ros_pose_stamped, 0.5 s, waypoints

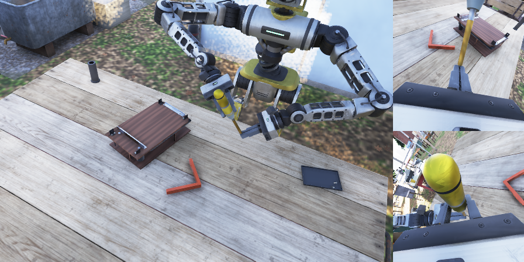R 502 -30 256, 49 71 -50, 51 -70 -50, 33. L 458 34 134, 43 -74 -52, -87 -50 -1, 2. Base. Camera 1273 182 921, -66 -28 -70, -44 90 6
right_pose: {position: {x: 0.5015, y: -0.0300, z: 0.2563}, orientation: {x: -0.854, y: -0.153, z: -0.350, w: 0.354}}
right_gripper: {position: 0.0332}
left_pose: {position: {x: 0.4579, y: 0.0342, z: 0.1341}, orientation: {x: 0.753, y: -0.439, z: 0.424, w: 0.244}}
left_gripper: {position: 0.0017}
base: {forward: 0.0000, left: 0.0000, turn_left: 0.000}

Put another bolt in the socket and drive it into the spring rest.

right_pose: {position: {x: 0.5010, y: -0.0300, z: 0.2568}, orientation: {x: -0.854, y: -0.153, z: -0.350, w: 0.354}}
right_gripper: {position: 0.0237}
left_pose: {position: {x: 0.4608, y: 0.0292, z: 0.1439}, orientation: {x: 0.753, y: -0.439, z: 0.425, w: 0.244}}
left_gripper: {position: 0.0000}
